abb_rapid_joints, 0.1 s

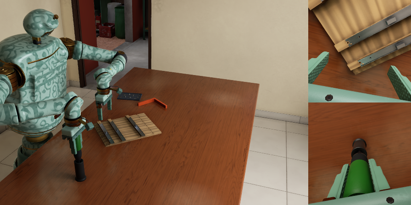R joints 100 65 -91 112 123 -107 82, 464 -317 158, 0 1 -100, 0 -100 -1, 34. L joints 82 36 -87 126 110 -112 -52, 377 114 88, 0 0 -100, 4 -100 0, 110. Torso joints 261. Base. Camera 1115 -1282 937, -28 85 -45, 95 32 1
T_ROB_R: MoveAbsJ [99.8,64.7,-90.9,112.3,122.9,-106.8,81.5], vmax, fine, tool0;
T_ROB_R: g_MoveTo 34.1;
T_ROB_L: MoveAbsJ [82.2,36.2,-87.2,125.8,109.6,-112.3,-52.1], vmax, fine, tool0;
T_ROB_L: g_MoveTo 109.8;
Set_torso [261.3];
Set_base [0.0,0.0,0.0];

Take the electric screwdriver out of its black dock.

T_ROB_R: MoveAbsJ [105.6,64.5,-90.4,112.0,130.6,-113.1,84.6], vmax, fine, tool0;
T_ROB_R: g_MoveTo 0.0;
T_ROB_L: MoveAbsJ [82.1,36.3,-87.2,125.8,109.5,-112.3,-52.2], vmax, fine, tool0;
Set_base [0.0,-0.3,0.0];
